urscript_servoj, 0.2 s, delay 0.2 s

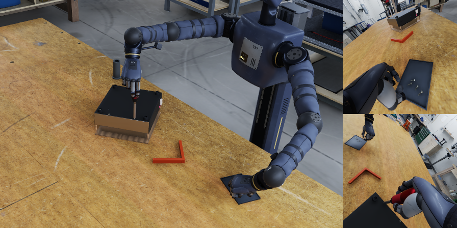R joints 91 9 -66 42 87 -77 -28, 700 -40 249, -4 -7 -100, 51 85 -8, 21, tips 15 29 123, 23 65 124, 6 65 124, -10 43 56, -22 41 51. L joints 57 54 -52 42 110 -88 -73, 534 469 29, -23 -15 -96, -54 84 0, 2, tips 17 -34 107, 18 -60 108, 7 -44 74, -10 -41 66, -21 -39 59. Torso joints 621. Base. Camera 1475 1273 1152, -49 -67 -55, -83 56 6
servoj([1.5800, 0.1559, -1.1567, 0.7271, 1.5244, -1.3446, -0.4953]) # right
rq_move(199) # right
set_thumb([0.015, 0.029, 0.123]) # right
set_index([0.023, 0.065, 0.124]) # right
set_middle([0.006, 0.065, 0.124]) # right
set_ring([-0.010, 0.043, 0.056]) # right
set_little([-0.022, 0.041, 0.051]) # right
servoj([0.9875, 0.9427, -0.8991, 0.7248, 1.9135, -1.5310, -1.2793]) # left
rq_move(249) # left
set_thumb([0.017, -0.034, 0.107]) # left
set_index([0.018, -0.060, 0.108]) # left
set_middle([0.007, -0.044, 0.074]) # left
set_ring([-0.010, -0.041, 0.066]) # left
set_little([-0.021, -0.039, 0.059]) # left
set_torso([0.621])
set_base([0.000, 0.000, 0.0000])

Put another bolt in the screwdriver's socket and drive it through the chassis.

servoj([1.5684, 0.1565, -1.1569, 0.7276, 1.5217, -1.3358, -0.4985]) # right
rq_move(239) # right
set_thumb([0.019, 0.063, 0.108]) # right
set_index([0.021, 0.047, 0.118]) # right
set_middle([0.006, 0.050, 0.118]) # right
set_ring([-0.011, 0.044, 0.055]) # right
set_little([-0.021, 0.041, 0.051]) # right
servoj([0.9911, 0.9383, -0.9004, 0.7167, 1.9114, -1.5334, -1.2816]) # left
set_index([0.018, -0.059, 0.108]) # left
set_base([0.000, 0.000, -0.0002])
